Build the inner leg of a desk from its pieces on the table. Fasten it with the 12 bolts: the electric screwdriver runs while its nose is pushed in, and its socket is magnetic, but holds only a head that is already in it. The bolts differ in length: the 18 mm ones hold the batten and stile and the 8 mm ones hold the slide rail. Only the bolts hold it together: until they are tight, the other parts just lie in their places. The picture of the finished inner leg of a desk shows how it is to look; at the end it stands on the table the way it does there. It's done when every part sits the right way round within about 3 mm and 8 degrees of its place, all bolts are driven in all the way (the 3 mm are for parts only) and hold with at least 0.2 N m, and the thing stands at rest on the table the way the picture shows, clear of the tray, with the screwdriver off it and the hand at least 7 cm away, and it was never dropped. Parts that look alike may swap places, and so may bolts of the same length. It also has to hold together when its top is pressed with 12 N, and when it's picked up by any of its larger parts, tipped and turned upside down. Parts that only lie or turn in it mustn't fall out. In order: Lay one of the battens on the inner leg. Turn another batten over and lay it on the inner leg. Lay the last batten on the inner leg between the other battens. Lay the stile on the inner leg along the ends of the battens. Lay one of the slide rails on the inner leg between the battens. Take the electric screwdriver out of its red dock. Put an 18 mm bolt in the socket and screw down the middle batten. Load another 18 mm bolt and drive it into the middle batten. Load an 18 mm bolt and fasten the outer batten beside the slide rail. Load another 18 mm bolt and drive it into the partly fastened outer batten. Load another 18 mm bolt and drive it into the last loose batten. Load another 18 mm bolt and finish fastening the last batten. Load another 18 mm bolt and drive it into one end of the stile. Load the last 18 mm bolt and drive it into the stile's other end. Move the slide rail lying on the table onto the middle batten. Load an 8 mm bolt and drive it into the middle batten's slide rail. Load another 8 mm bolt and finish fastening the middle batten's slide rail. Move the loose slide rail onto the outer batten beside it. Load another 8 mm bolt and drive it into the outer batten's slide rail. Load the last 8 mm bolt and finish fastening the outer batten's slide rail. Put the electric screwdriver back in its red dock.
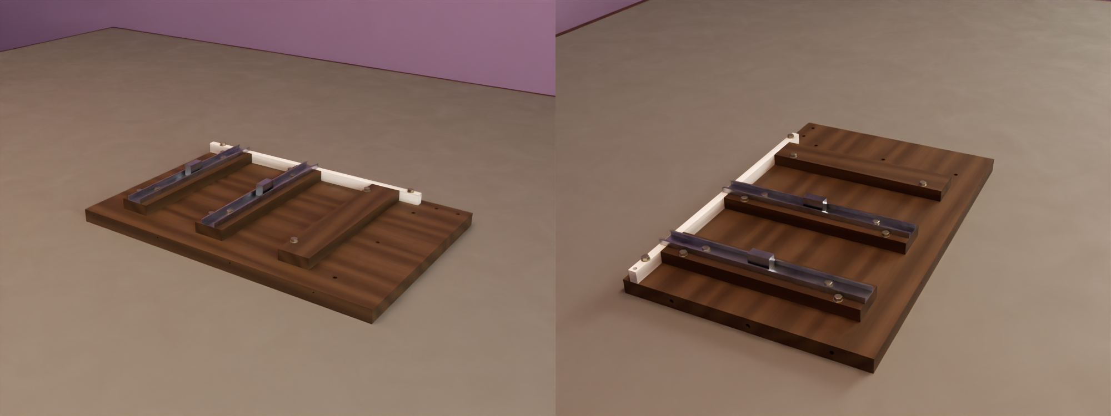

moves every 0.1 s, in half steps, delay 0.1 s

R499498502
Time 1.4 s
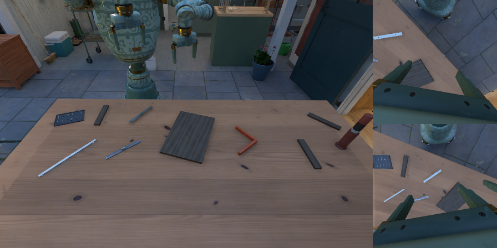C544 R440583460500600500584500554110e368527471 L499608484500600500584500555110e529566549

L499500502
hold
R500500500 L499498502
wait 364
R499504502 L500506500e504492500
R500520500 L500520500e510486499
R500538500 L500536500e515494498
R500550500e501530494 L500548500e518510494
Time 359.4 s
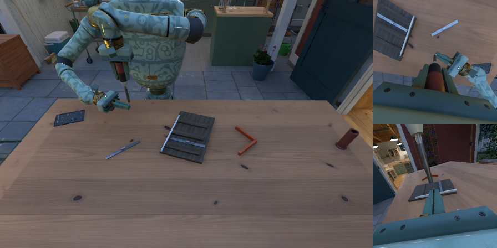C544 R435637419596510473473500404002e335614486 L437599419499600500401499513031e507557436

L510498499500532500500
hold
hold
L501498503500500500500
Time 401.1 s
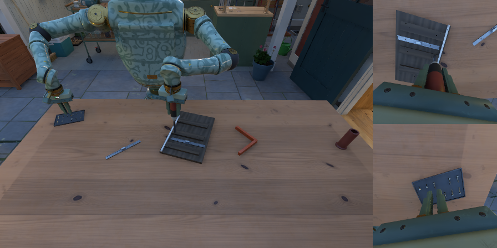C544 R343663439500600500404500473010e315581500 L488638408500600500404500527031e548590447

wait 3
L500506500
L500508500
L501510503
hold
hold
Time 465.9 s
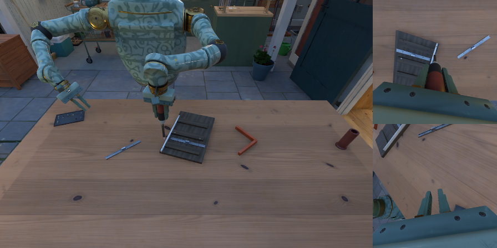C544 R369655437551585485435527429016e314578506 L479629389500600500403500525031e533580438

R397524530522524544500 L511504493500504500500
R400522530520524543500
R402522526518526544500
R408520523515524540500
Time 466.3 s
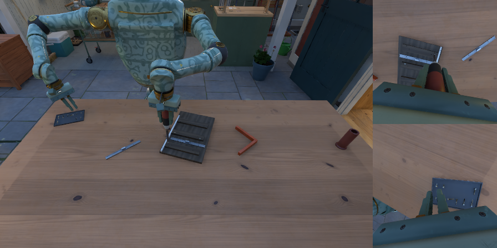C544 R347660443520598494417514446012e313573507 L481631388499600500404499527031e533581439

R431514516512518531500
R459510513506510520503
R481506507503504511500
R495502504502502504496
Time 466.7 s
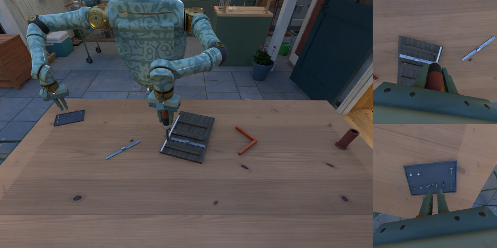C544 R334663447501600500410501456015e314574507 L481631388499600500404499527031e533581438

hold
hold
R500498500
hold
hold
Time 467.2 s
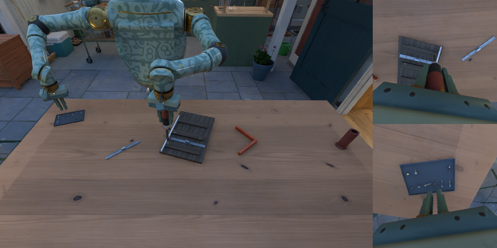C544 R334663447500600501410500457011e314574507 L481631388499600500404499527031e533581438

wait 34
L500502500
L501506498
L499510497
L499512497
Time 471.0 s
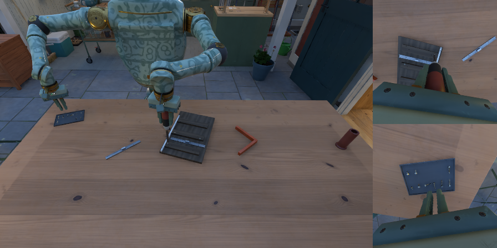C544 R334663447500600501410500457011e314574507 L481633387499600500404499527031e532582439

L500508500498500499500
L501502503
L502502501
L502502501
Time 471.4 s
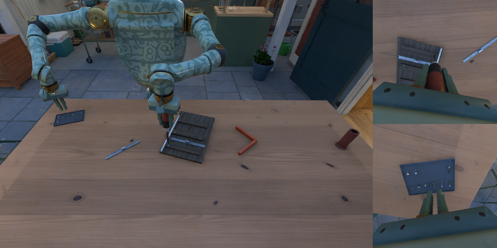C544 R334663447500600501410500457011e314574507 L481634387500600500404500527031e532583439

L500502500
L500504500
L501506503
L501502503
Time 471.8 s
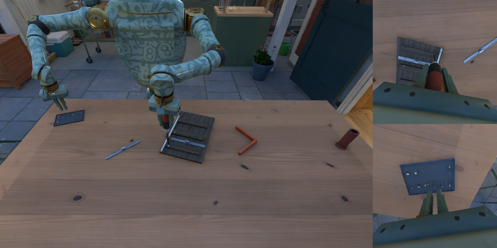C544 R334663446500600501410500457011e314574507 L481636387500600500404500527031e532584439

hold
hold
L500498500
hold
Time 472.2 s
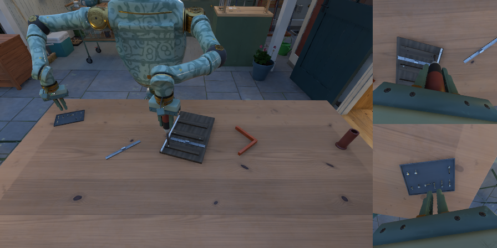C544 R334663447500600501410500457011e314574507 L481636387500600500404500527031e532584439

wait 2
L501498503
L501502503
L502506501
L500506500
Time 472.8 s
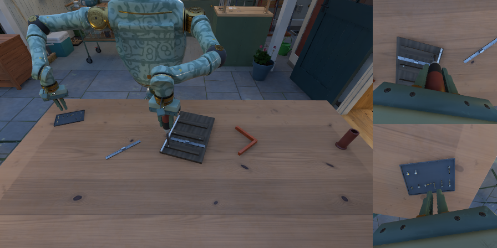C544 R334663447500600501410500457011e314574507 L481637387500600499404500527031e532584439

L500504500
L502506501
hold
hold
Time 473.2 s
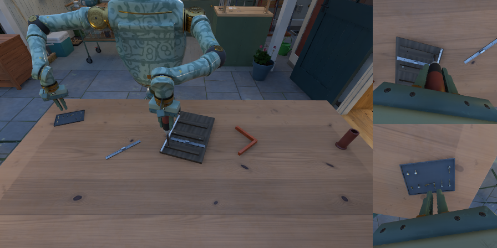C544 R334663447500600501410500457011e314574507 L481638387499600499404500527031e532585439

L502504501
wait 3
L502506501
L502508501
L502508501
L502510501
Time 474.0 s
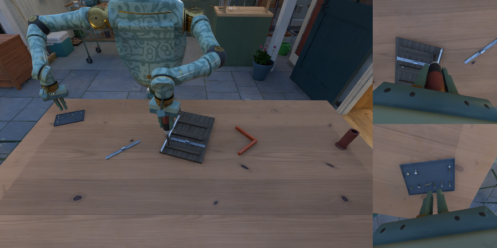C544 R334663447500600501410500457011e314574507 L481638387499600499404500527031e532585439

hold
hold
hold
hold
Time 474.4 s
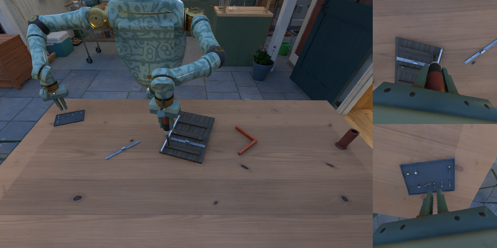C544 R334663447500600501410500457011e314574507 L481638387499600499404500527031e532585439

hold
L502508501e498516503
hold
L502510501
